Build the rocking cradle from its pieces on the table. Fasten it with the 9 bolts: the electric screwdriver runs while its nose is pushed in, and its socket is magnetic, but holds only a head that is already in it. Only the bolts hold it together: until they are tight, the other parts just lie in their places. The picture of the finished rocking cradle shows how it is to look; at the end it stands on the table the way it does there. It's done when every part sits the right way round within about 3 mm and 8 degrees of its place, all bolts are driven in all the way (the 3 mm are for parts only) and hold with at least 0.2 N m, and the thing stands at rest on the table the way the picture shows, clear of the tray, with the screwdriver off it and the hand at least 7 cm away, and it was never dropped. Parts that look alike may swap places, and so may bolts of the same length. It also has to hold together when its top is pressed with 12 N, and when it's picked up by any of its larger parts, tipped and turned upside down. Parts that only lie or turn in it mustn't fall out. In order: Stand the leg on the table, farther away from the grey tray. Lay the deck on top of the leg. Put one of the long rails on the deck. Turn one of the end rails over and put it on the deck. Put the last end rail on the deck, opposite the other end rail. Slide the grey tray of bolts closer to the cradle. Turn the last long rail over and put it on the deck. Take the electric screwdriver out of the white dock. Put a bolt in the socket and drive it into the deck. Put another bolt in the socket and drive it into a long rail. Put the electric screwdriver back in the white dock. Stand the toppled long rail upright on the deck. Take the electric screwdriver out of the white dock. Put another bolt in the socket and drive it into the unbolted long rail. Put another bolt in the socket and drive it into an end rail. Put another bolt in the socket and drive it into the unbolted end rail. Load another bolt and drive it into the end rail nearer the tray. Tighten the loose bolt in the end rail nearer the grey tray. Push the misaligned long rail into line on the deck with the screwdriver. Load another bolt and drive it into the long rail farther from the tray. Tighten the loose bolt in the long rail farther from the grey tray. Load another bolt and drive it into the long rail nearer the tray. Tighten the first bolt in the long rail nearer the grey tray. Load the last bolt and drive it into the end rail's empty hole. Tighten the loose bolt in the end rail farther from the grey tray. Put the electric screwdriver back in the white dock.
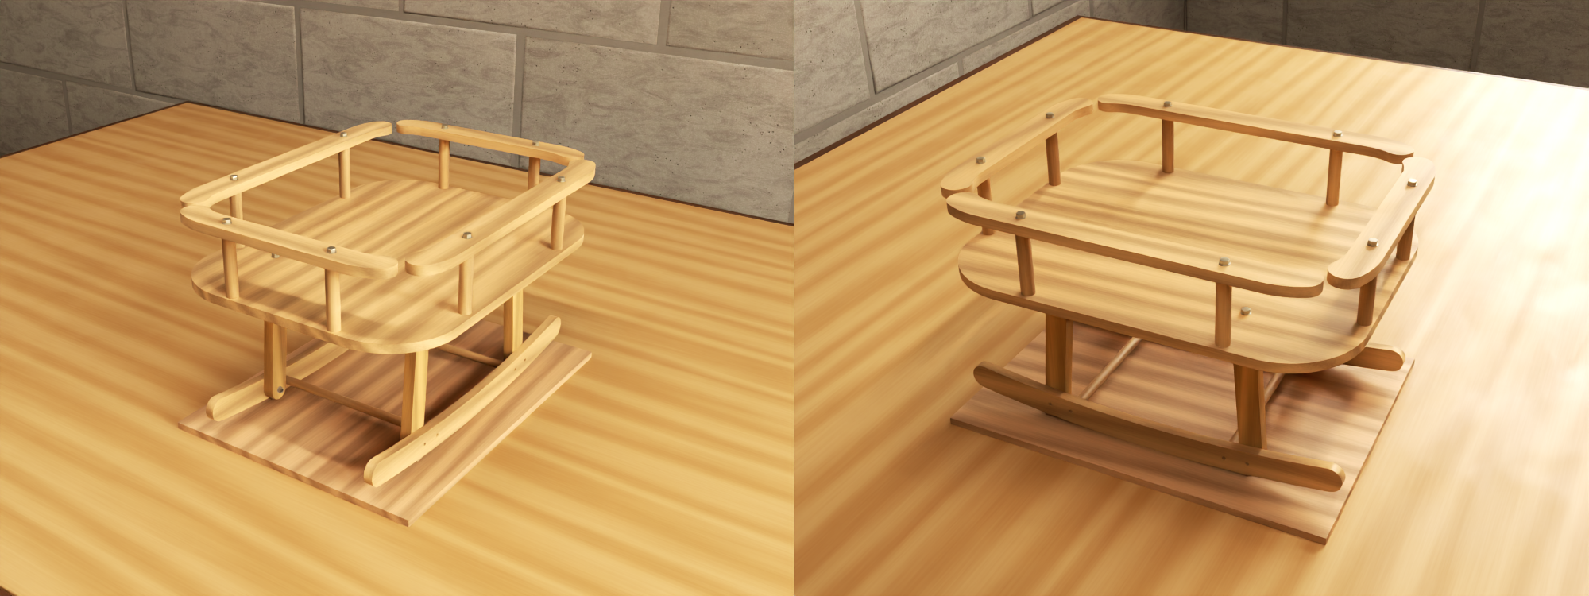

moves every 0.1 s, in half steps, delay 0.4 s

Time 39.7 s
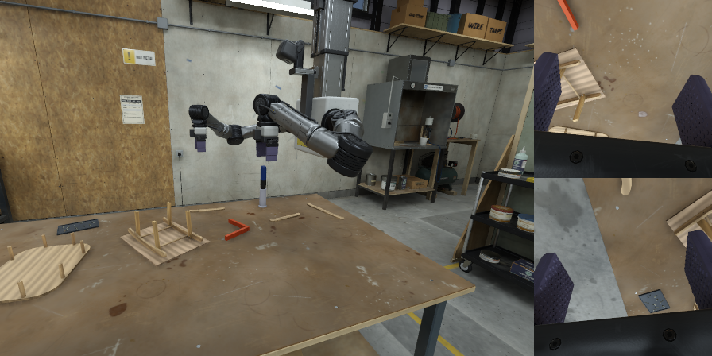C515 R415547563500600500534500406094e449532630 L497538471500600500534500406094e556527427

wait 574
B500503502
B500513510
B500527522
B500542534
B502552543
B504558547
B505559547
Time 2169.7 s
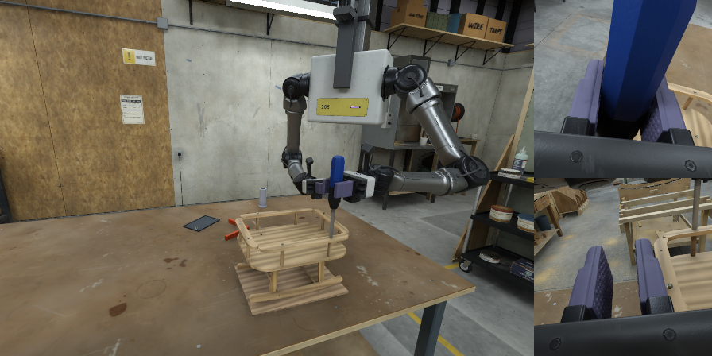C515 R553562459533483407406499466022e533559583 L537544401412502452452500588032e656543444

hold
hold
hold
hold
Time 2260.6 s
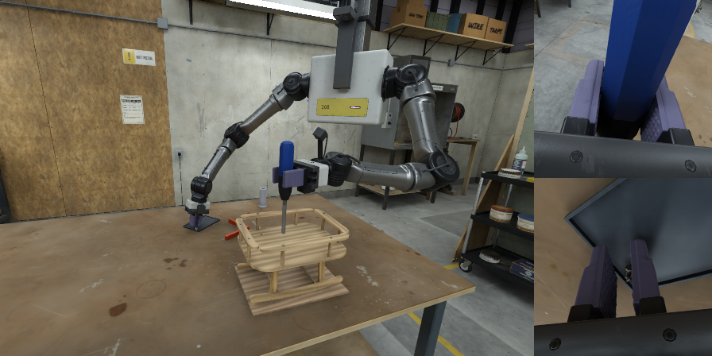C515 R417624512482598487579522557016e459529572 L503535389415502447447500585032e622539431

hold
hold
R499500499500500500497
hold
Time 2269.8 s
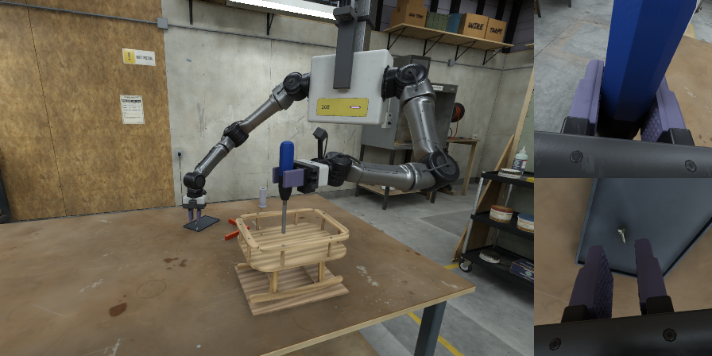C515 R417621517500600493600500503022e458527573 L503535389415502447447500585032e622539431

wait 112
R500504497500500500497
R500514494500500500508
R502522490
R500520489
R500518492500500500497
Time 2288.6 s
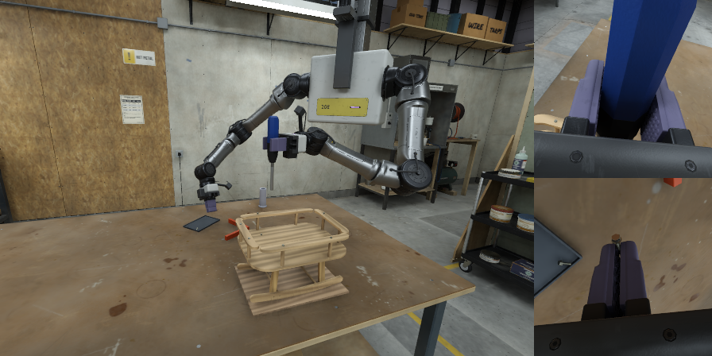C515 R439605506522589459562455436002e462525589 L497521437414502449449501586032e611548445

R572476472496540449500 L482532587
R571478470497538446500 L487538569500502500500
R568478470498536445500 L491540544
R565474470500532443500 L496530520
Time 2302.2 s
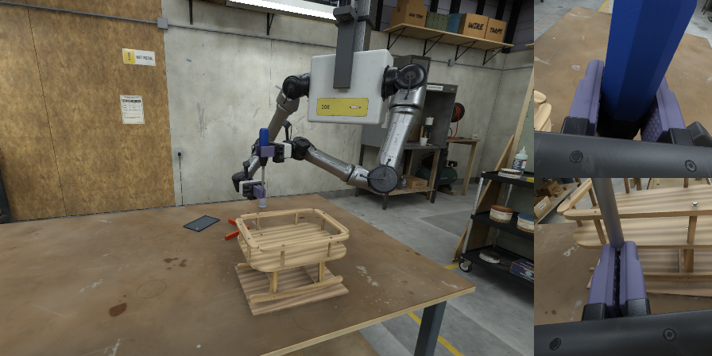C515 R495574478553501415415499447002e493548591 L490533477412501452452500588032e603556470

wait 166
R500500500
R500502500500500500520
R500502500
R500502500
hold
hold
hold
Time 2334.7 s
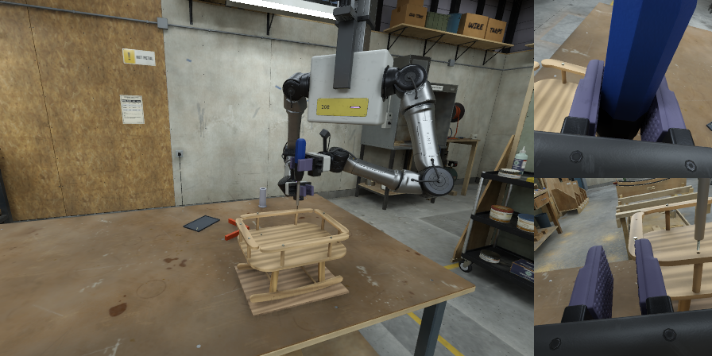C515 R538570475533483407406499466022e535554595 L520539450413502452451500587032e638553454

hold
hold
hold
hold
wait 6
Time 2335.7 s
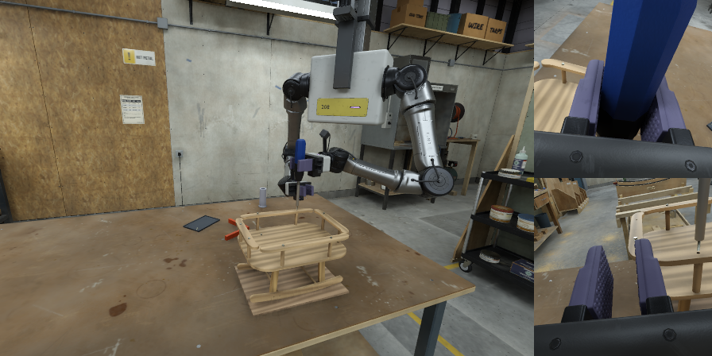C515 R538570475533483407406499466022e535554595 L520539450413502452452500587032e639553454

hold
hold
hold
hold
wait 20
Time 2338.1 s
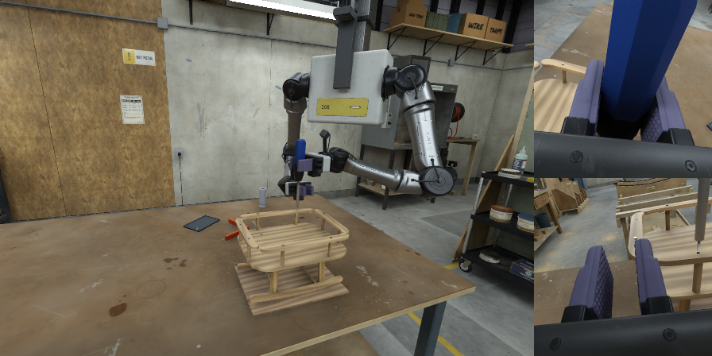C515 R538570475533483407406499466022e535554595 L520539450413502452452500587032e639553454

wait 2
L500500500
hold
L500502500
L499502499
L499502499
hold
L500502500
hold
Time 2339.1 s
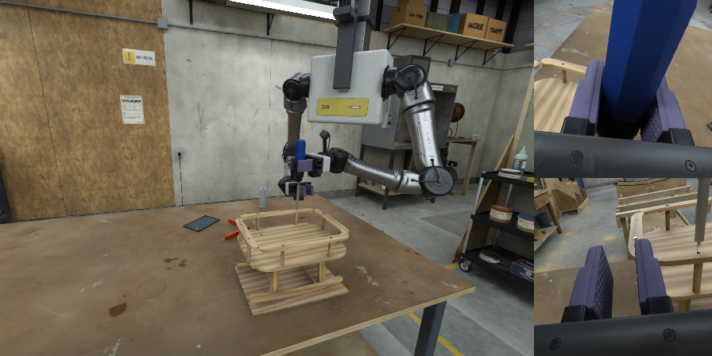C515 R538570475533483407406499466022e535554595 L520540450413502452451500587032e639553454

L499502501
hold
L499504501
L500506500
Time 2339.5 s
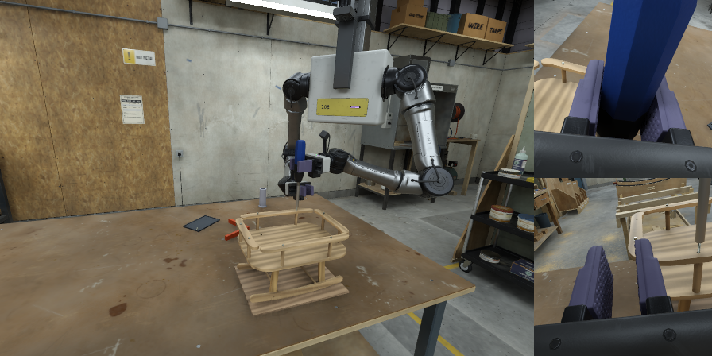C515 R538570475533483407406499466022e535554595 L520540450413502452452500587032e639553454

hold
hold
L500504500
hold
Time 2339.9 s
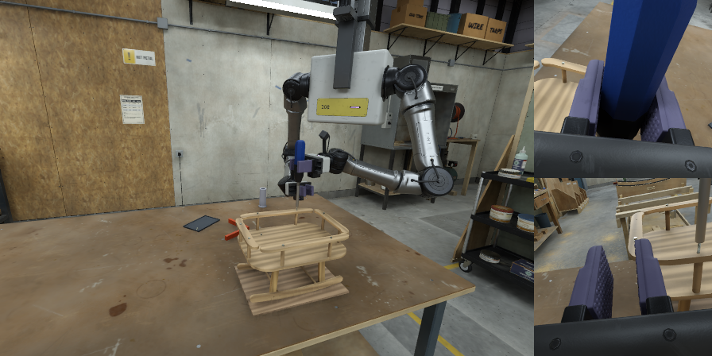C515 R538570475533483407406499466022e535554595 L520540450413502451451501587032e638553454

hold
hold
hold
hold
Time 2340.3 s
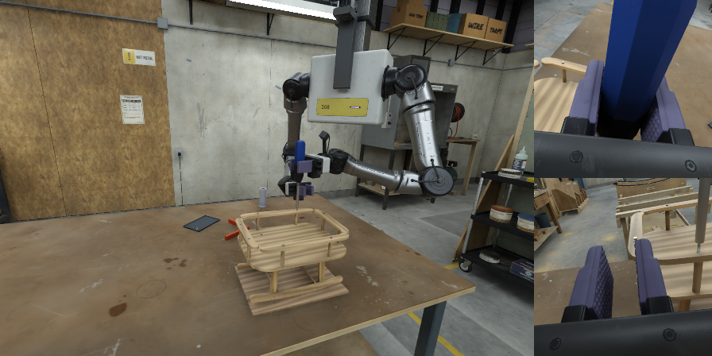C515 R538570475533483407406499466022e535554595 L520541450413502451451500587032e639553454

hold
hold
hold
hold
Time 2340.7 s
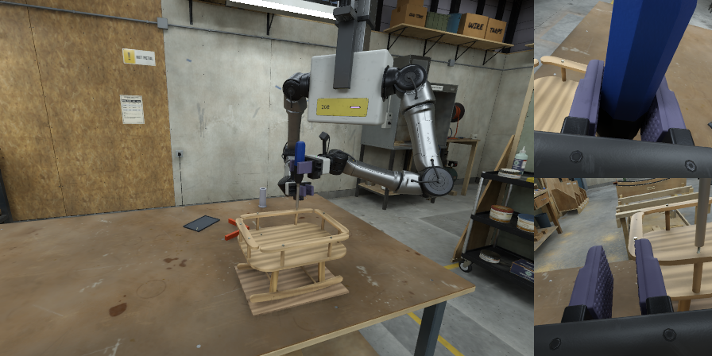C515 R538570475533483407406499466022e535554595 L520541450413502452452500587032e639554455

hold
hold
hold
hold
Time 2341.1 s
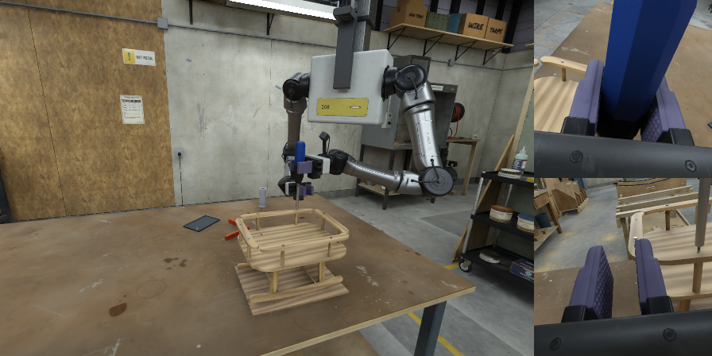C515 R538570475533483407406499466022e535554595 L520541450413502452452500587032e639554455

hold
hold
hold
hold
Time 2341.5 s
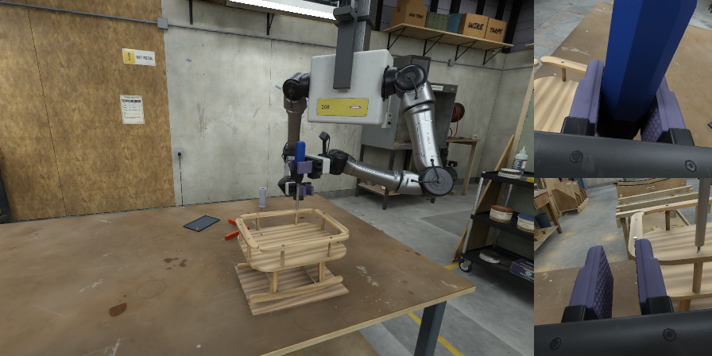C515 R538570475533483407406499466022e535554595 L520541450413502452452500587032e639554455

hold
hold
hold
hold
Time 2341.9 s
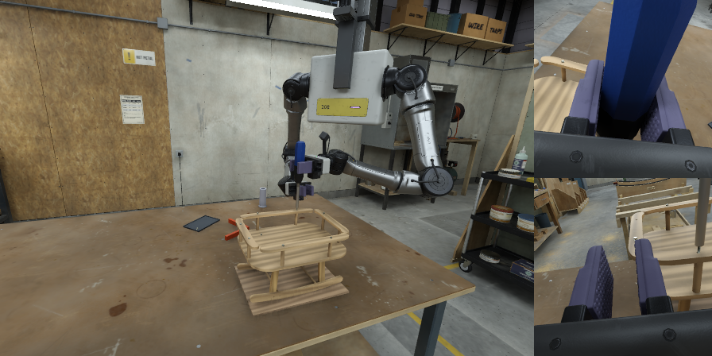C515 R538570475533483407406499466022e535554595 L520541450413502452452500587032e639554455

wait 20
L499500501
L498500504
L498500504
L498500504
L499502501
L499502499
L500500497
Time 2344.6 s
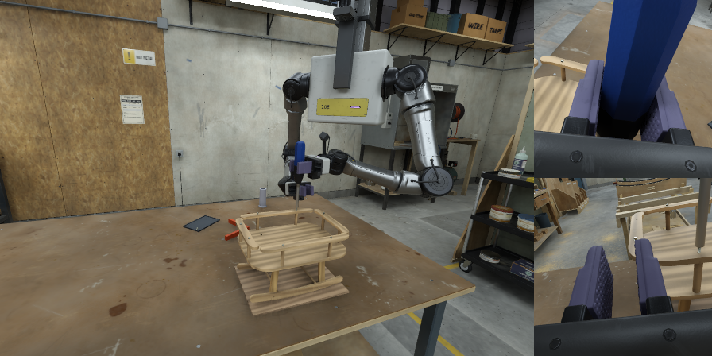C515 R538570475533483407406499466022e535554595 L520541451413502452452500587032e639554455

L501500499
hold
L500500503
L497500503
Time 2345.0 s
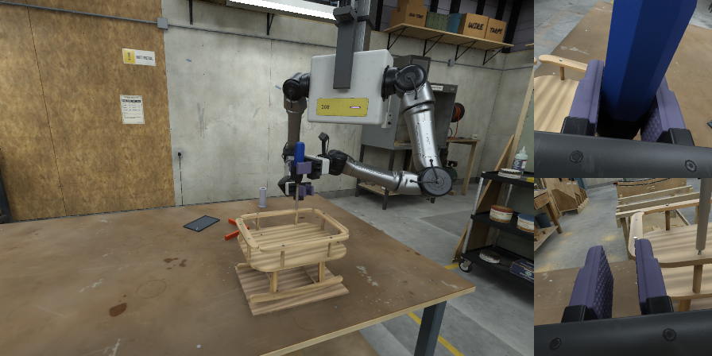C515 R538570475533483407406499466022e535554595 L519542451413502452452500587032e638554455

L497502500
hold
L500500497
L501500499
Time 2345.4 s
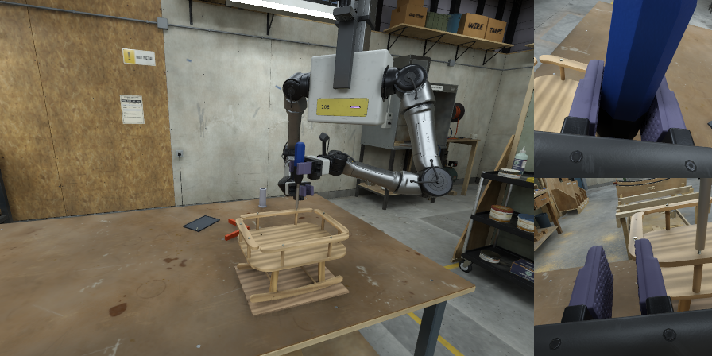C515 R538570475533483407406499466022e535554595 L520542451413502452452500587032e639554456

hold
L501502501
hold
L500504500
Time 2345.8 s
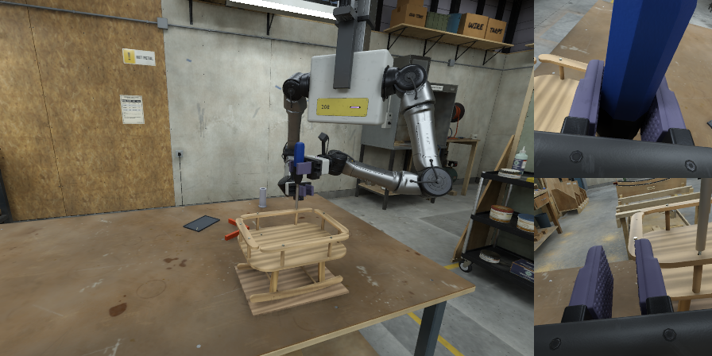C515 R538570475533483407406499466022e535554595 L519542451413502452452500587032e638554455

hold
hold
hold
hold
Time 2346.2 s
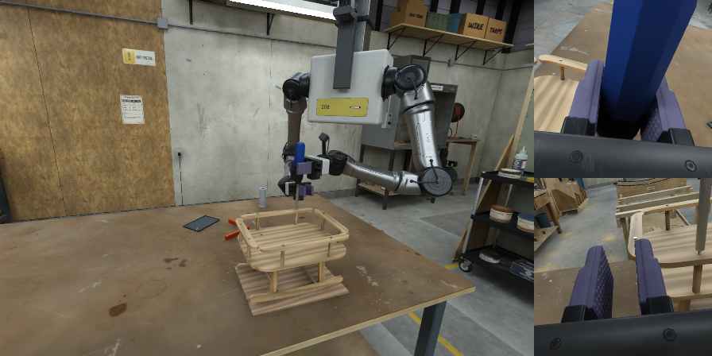C515 R538570475533483407406499466022e535554595 L520542451413502451451500587032e639554456

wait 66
L501502499
L503502500
hold
L501502501
L500502503
hold
L499502501
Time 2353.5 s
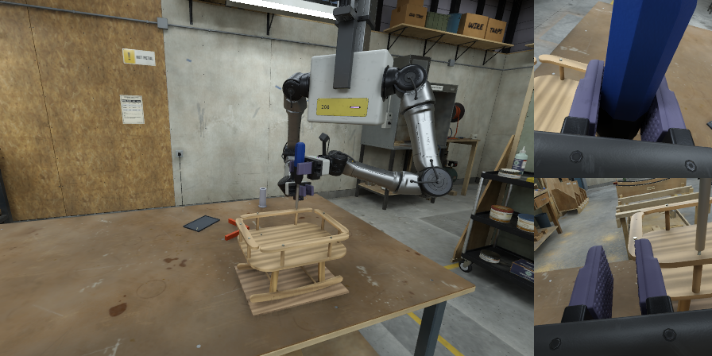C515 R538570475533483407406499466022e535554595 L520542451413501452452500587032e639554456

L499502499
L500502497
hold
L503502497
L503502500
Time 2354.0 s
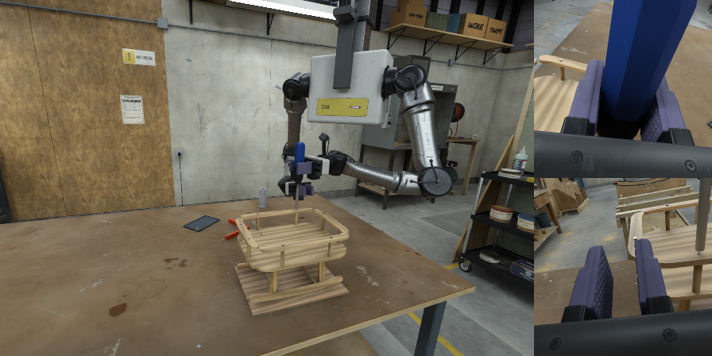C515 R538570475533483407406499466022e535554595 L520542451413501451451500587032e639554456

hold
L500502503
L500502503
L499502501
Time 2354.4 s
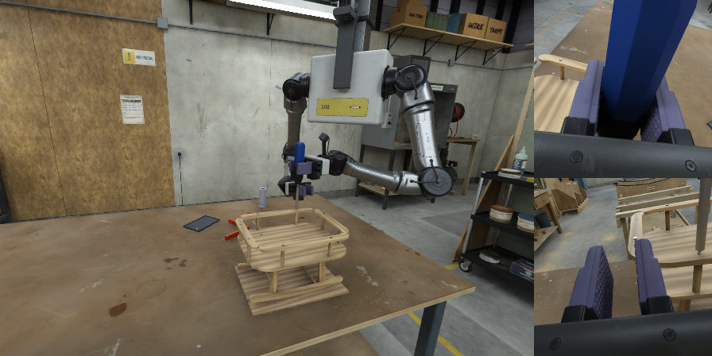C515 R538570475533483407406499466022e535554595 L520542451413502452452500587032e639554456

hold
L499502499
L500502497
hold
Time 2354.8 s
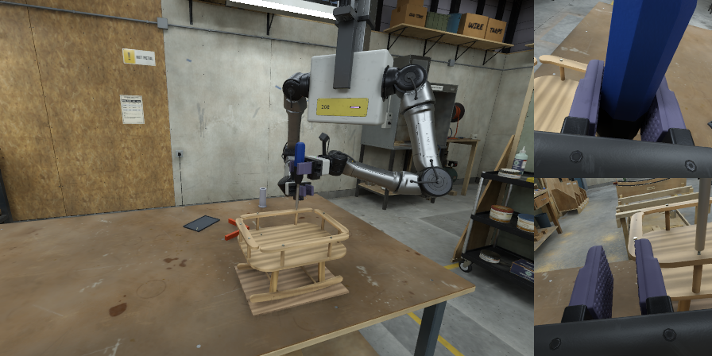C515 R538570475533483407406499466022e535554595 L520542451413501451451500587032e639554456

hold
L500500500
L499500501
hold
hold
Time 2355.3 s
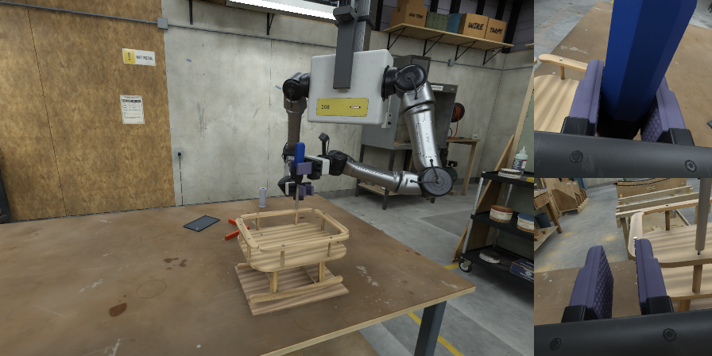C515 R538570475533483407406499466022e535554595 L520542451413502452452500587032e639554456

hold
hold
hold
hold
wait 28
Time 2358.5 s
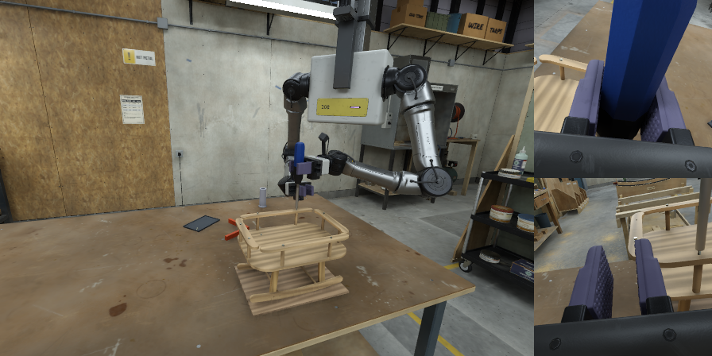C515 R538570475533483407406499466022e535554595 L519542451413502452452500587032e639554456

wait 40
L500498500
L500498503
hold
L498498504
hold
hold
L500498497
L501498499
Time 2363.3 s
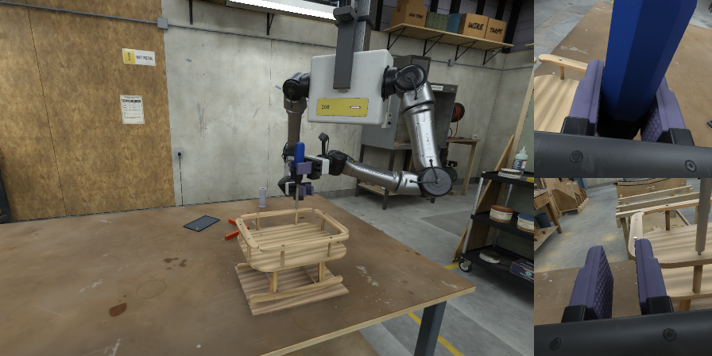C515 R538570475533483407406499466022e535554595 L519542452413502451451500587032e639554456

L503498500
L501500501
L500500503
L499500501
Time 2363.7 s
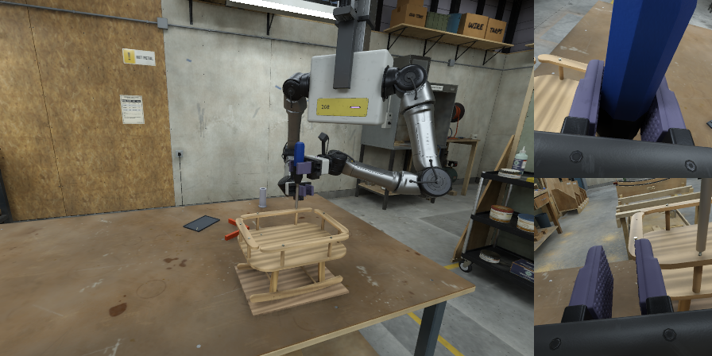C515 R538570475533483407406499466022e535554596 L519542452413502452452500587032e638554456

L499500501
L499500499
L497500497
L500502497
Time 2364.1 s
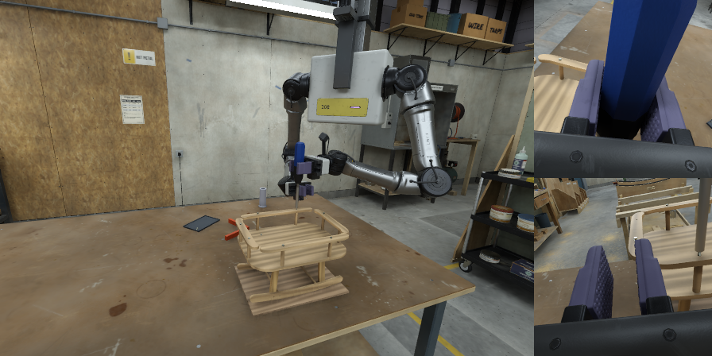C515 R538570475533483407406499466022e535554596 L520542452413502452452500587032e639554456

hold
L503502500
L503502503
hold
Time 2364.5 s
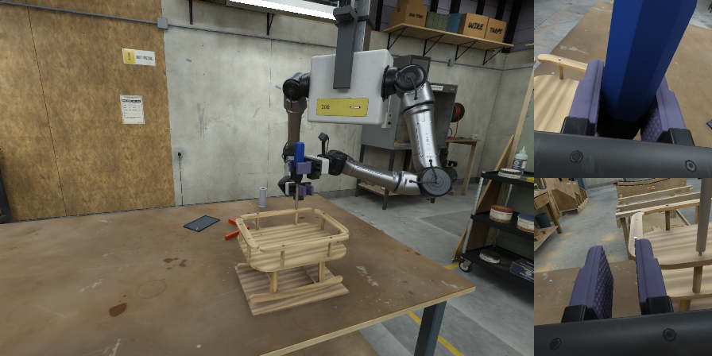C515 R538570475533483407406499466022e535554595 L519542452413502452452500587032e638554456

L500502503
hold
L499502499
L500502497
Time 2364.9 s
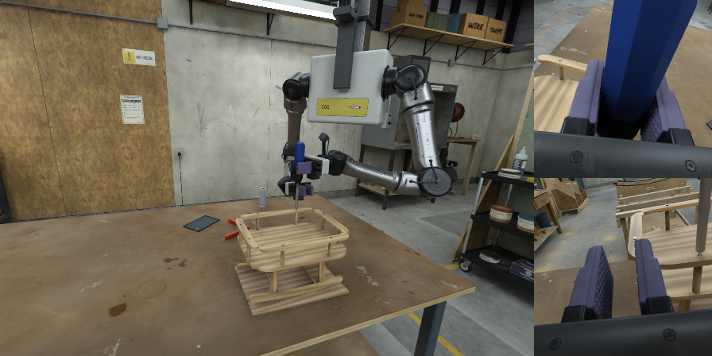C515 R538570475533483407406499466022e535554595 L520542452413501452452500587032e639554456

hold
L501502499
L503502500
hold
hold
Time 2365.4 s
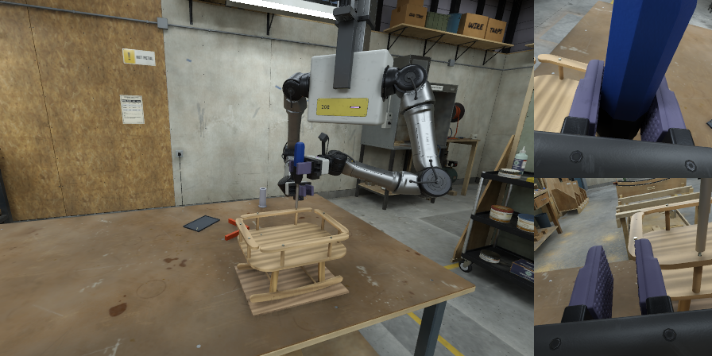C515 R538570475533483407406499466022e535554595 L519542452413502452452500587032e639554456

L500502500
hold
L499502499
hold
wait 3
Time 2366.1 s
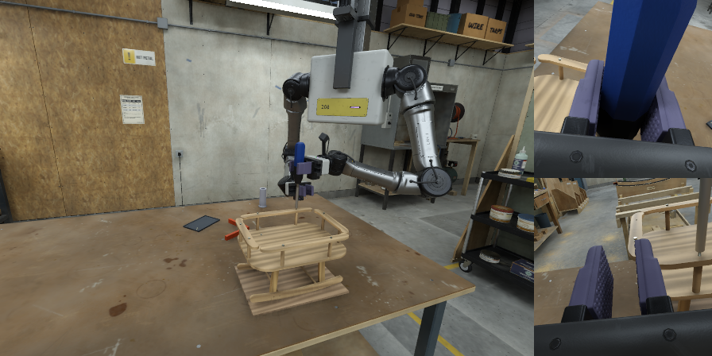C515 R538570475533483407406499466022e535554595 L520542452413502452452500587032e639554456

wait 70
L501502499
hold
hold
hold
hold
hold
L501502499
hold
hold
L501502499
hold
L500502497
hold
hold
hold
hold
hold
hold
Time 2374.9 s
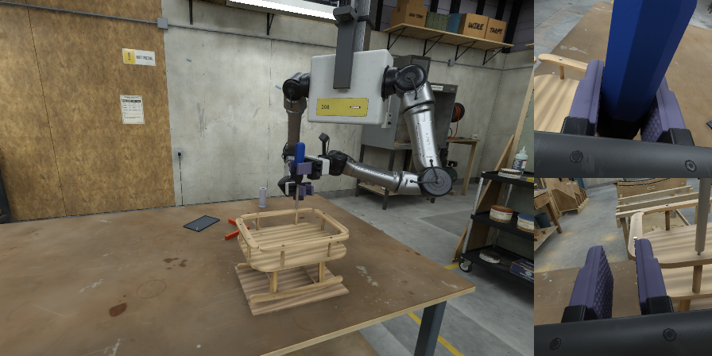C515 R538570475533483407406499466022e535554595 L520542451413502452452500587032e639554456

L501500499
hold
hold
hold
L500500500
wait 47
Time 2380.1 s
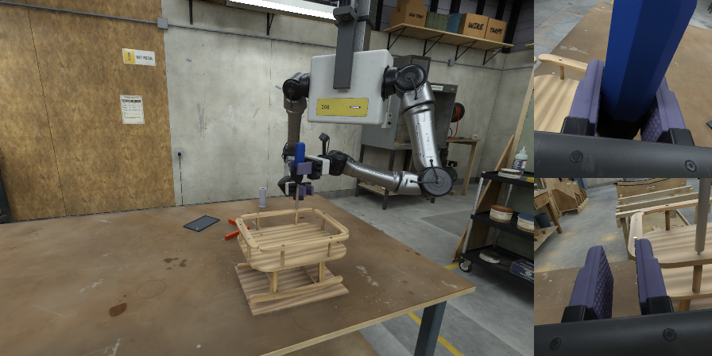C515 R538570475533483407406499466022e535554595 L520542451413502452452500587032e639554456

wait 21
L500502500
L500504500
L501506501
L501506501
hold
hold
L500504500
hold
L500506500
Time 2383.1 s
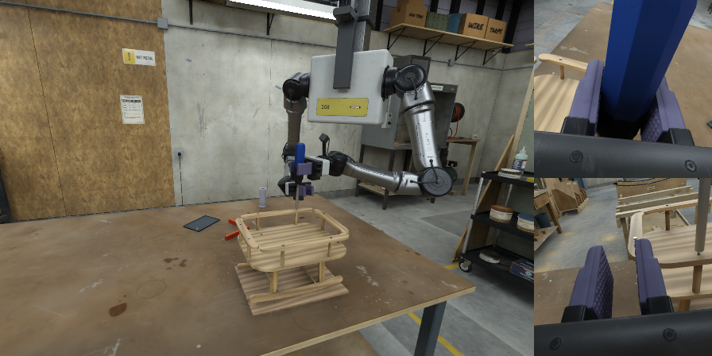C515 R538570475533483407406499466022e535554595 L520543451413501451451500587032e639554456

hold
hold
hold
hold
